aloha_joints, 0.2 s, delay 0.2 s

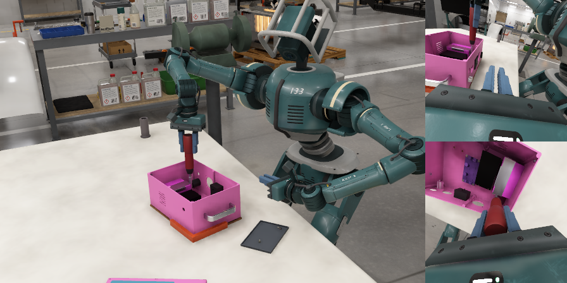R joints 118 35 -109 103 -71 81 34, 449 -129 190, 5 2 -100, 50 -87 1, 34. L joints 72 72 -99 112 -5 53 -114, 354 136 136, -9 -99 -9, -100 9 -1, 9. Torso joints 293. Base. Camera 1348 1114 833, -58 -72 -38, -76 64 -5
[1.254, 1.259, -1.722, 1.954, -0.092, 0.919, -1.984, 0.08, 2.059, 0.608, -1.901, 1.806, -1.241, 1.408, 0.590, 0.31, 0.293, 0.000, 0.000, 0.000]

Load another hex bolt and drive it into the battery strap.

[1.254, 1.258, -1.722, 1.953, -0.092, 0.919, -1.984, 0.08, 2.050, 0.608, -1.905, 1.808, -1.250, 1.400, 0.591, 0.00, 0.294, 0.000, 0.000, 0.000]
